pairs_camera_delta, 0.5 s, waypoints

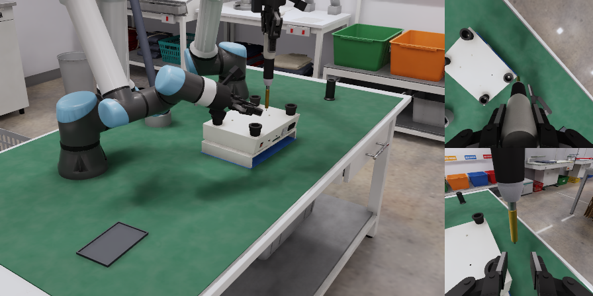R 85 -114 1397, 81 22 54, 42 41 -81, 31. L 132 -294 1344, -1 91 42, 19 41 -89, 34. Camera 704, 1 -90 -43

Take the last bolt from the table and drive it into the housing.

R: position x=-47 y=+1 z=-88 rotation rx=+4.5 ry=-0.7 rz=+27.6 grip=+54 | L: position x=-14 y=-4 z=+51 grip=-10
